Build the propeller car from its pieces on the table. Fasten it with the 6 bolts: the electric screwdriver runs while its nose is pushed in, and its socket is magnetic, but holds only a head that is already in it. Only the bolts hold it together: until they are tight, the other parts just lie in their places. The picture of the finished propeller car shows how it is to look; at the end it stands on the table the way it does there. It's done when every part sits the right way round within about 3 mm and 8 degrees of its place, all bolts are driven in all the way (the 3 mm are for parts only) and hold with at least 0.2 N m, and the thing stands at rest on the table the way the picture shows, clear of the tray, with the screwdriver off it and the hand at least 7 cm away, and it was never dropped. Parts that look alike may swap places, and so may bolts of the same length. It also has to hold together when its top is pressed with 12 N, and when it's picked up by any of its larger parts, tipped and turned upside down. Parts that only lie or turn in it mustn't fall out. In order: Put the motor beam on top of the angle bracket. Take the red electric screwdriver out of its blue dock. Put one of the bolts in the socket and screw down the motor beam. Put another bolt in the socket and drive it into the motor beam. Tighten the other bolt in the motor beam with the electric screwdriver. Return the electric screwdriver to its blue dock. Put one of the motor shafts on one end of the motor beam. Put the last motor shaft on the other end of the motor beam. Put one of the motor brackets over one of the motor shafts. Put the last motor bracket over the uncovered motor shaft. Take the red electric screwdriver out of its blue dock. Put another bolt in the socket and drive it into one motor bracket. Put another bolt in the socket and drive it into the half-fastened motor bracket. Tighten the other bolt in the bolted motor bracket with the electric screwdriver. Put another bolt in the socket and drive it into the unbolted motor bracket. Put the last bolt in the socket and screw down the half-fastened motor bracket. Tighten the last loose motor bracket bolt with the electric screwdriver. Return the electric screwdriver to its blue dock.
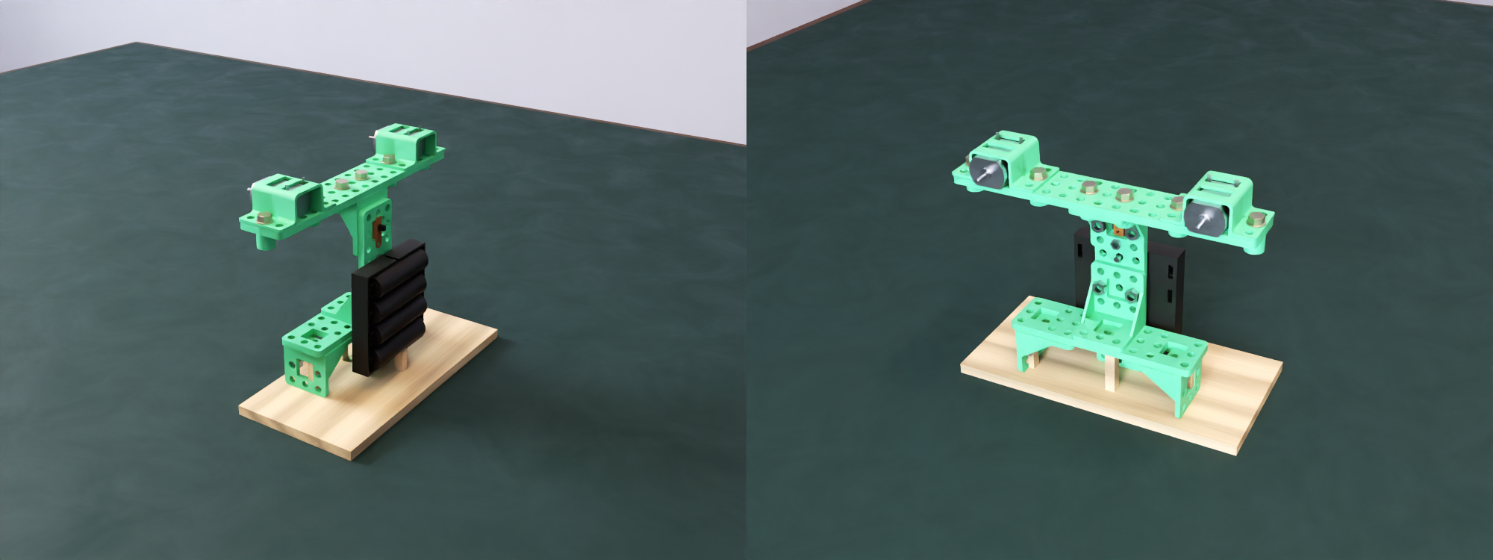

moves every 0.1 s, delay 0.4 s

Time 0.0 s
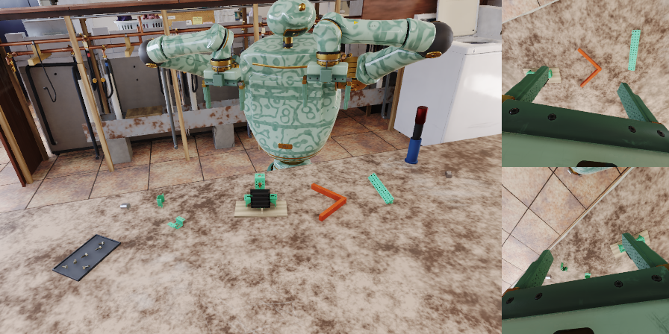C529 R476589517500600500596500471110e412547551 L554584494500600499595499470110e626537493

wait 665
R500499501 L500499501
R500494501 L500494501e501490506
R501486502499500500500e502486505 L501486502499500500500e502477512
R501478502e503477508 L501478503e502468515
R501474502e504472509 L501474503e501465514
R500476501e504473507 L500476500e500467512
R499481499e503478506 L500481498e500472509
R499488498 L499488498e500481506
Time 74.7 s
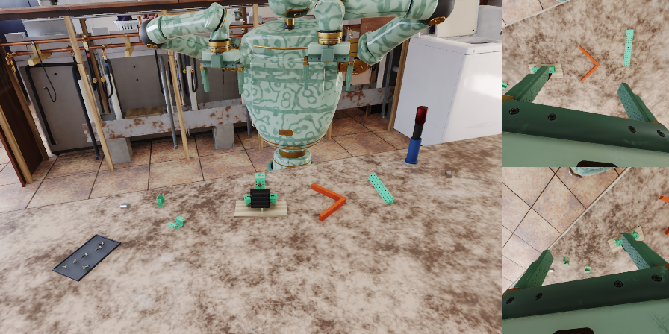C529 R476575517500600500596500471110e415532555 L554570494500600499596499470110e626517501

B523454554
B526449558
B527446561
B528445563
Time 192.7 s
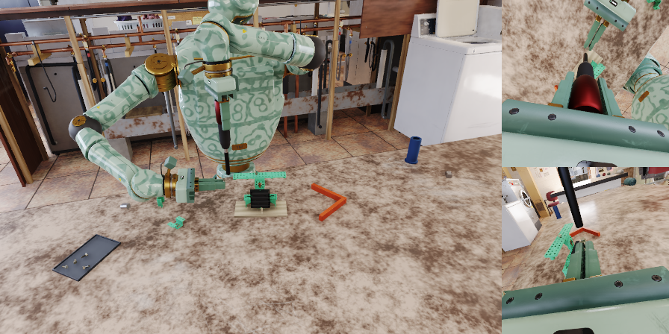C529 R477621447599511513513500401003e370589484 L479577449502600500462501593036e539541486

L498505500
L499503500
L500501501
L500502501
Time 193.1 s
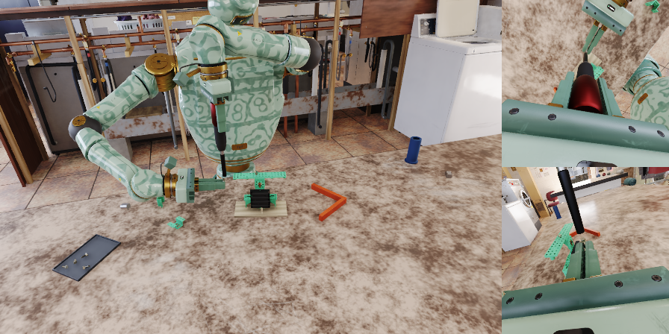C529 R477621447599511513513500401003e370589484 L476579448502600500462501593036e536542486

L501503501
L501503501
L500504501
L499504501
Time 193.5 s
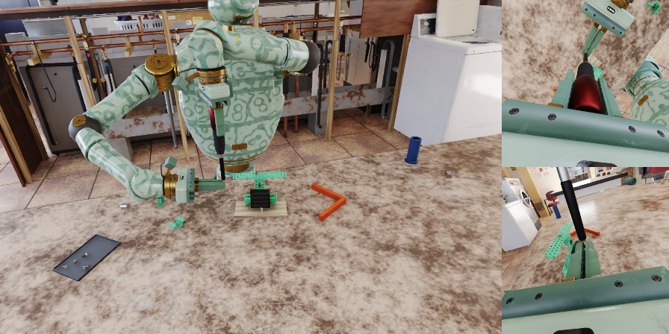C529 R477621447599511513513500401003e370589484 L475581448502600500462501593036e535543485

L499505500
L500505500
hold
L501503501
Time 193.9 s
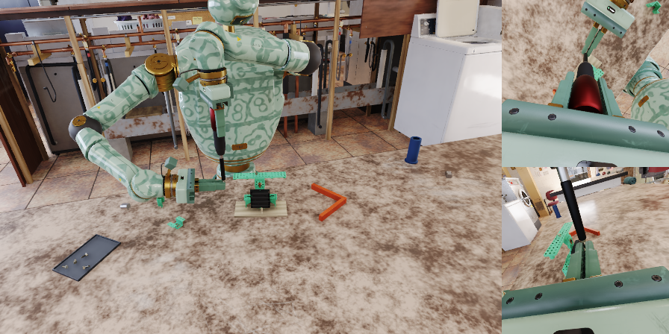C529 R477621447599511513513500401003e370589484 L475582448501600500462501593036e536544485

hold
hold
L499501501
L499500501
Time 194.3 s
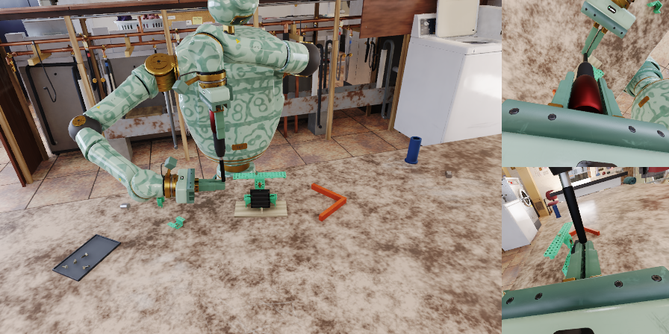C529 R477621447599511513513500401003e370589484 L475583448502600500462501593036e535545485

R500497501500500499490 L499498501
L500497500
hold
hold
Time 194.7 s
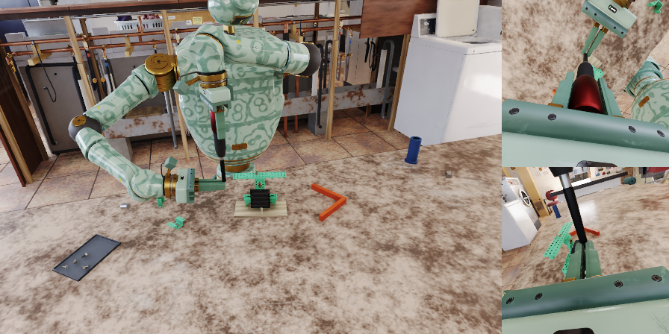C529 R477621447599511513513500401004e370589484 L475583448502600500462501592036e535545485

L500500501
hold
R501499501
hold
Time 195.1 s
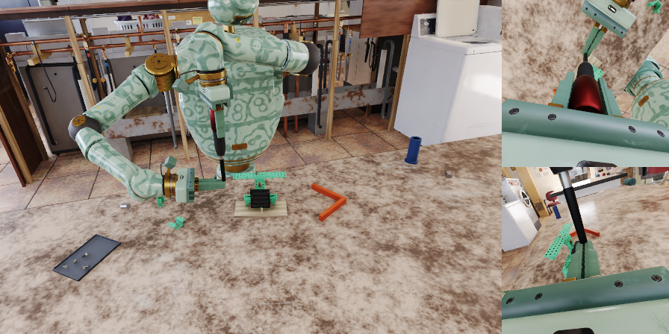C529 R477621447599511512513500401002e370589484 L475582448502600500462501593036e535544485

hold
hold
hold
hold
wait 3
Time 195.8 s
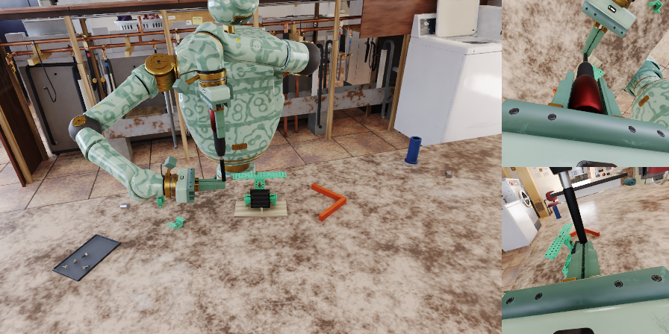C529 R477621447599511513513500401001e370589484 L475582448502600500462501593036e535544485

hold
hold
hold
hold
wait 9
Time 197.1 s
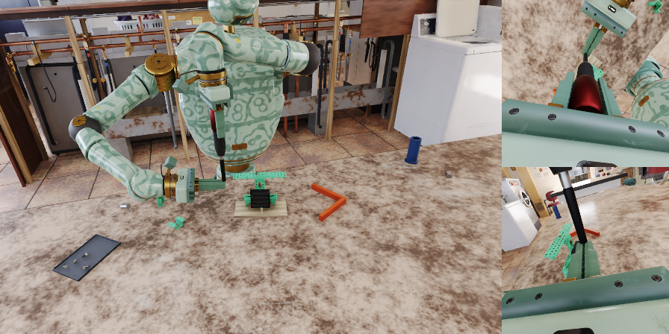C529 R477621447599511513513500401001e370589484 L475582448502600500462501593036e535544485

hold
hold
hold
hold
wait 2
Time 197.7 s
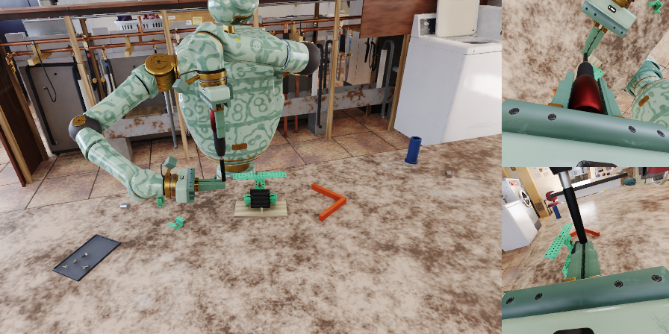C529 R477621447599511513513500401002e370589484 L475582448502600500462501593036e535544485

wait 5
R500499501500500500514
R500499501500500500510
hold
R500500500
R499502500 L501497501
R498507500 L504491501
R497513500500499500500 L509486503
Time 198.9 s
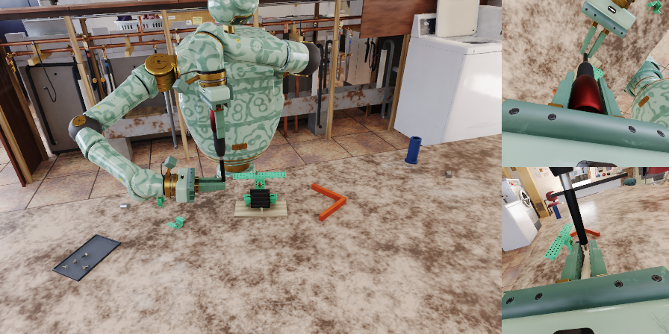C529 R477620447599511513513500401012e370589484 L475582448502600500462501593036e535545485

R496517501500498501500 L516485509
R497520505499497503500 L524488515
R505520514498495506500 L531493522
R513519523498492508500e508498491 L536498527
